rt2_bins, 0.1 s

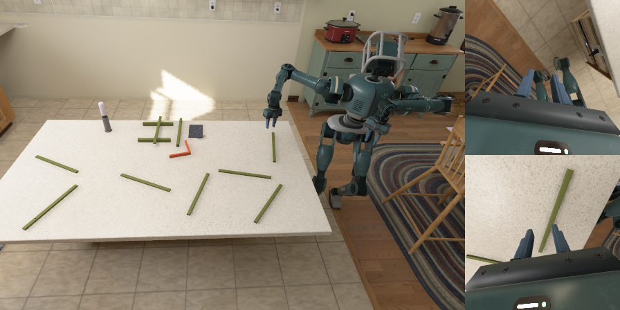R 217 -561 148, 1 0 -100, -57 82 0, 36. L 429 -30 282, 0 0 -100, -58 -82 0, 34. Base. Camera 1758 -576 1150, -76 -11 -64, -18 98 5

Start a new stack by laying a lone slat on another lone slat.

0 128 128 128 128 128 128 172 128 128 128 128 128 128 176 148 131 121
